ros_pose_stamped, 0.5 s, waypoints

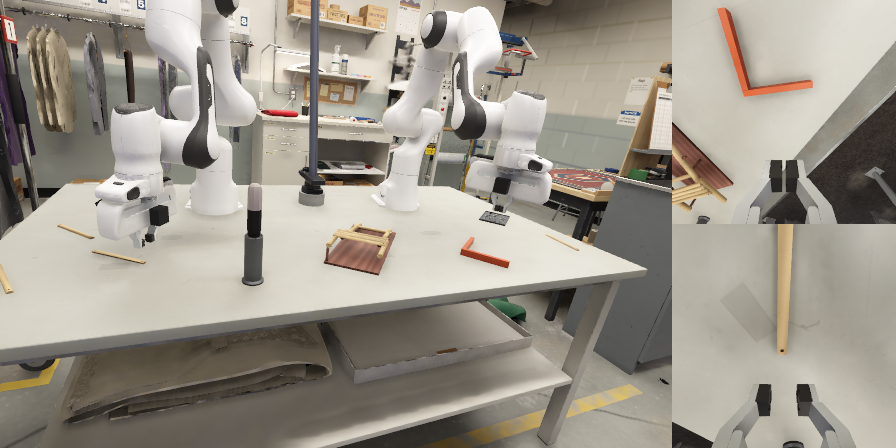R 452 -529 62, -1 0 -100, -84 55 0, 22. L 598 323 171, -1 0 -100, 86 50 0, 3. Camera 1292 -425 406, -87 36 -33, 35 93 10
right_pose: {position: {x: 0.4523, y: -0.5293, z: 0.0615}, orientation: {x: 0.476, y: -0.879, z: -0.001, w: 0.003}}
right_gripper: {position: 0.0217}
left_pose: {position: {x: 0.5985, y: 0.3230, z: 0.1708}, orientation: {x: -0.499, y: -0.867, z: 0.001, w: 0.003}}
left_gripper: {position: 0.0027}

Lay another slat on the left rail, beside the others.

right_pose: {position: {x: 0.4470, y: -0.5369, z: 0.0599}, orientation: {x: 0.474, y: -0.880, z: -0.001, w: 0.003}}
right_gripper: {position: 0.0273}
left_pose: {position: {x: 0.5984, y: 0.3227, z: 0.1705}, orientation: {x: -0.500, y: -0.866, z: 0.001, w: 0.002}}
left_gripper: {position: 0.0064}
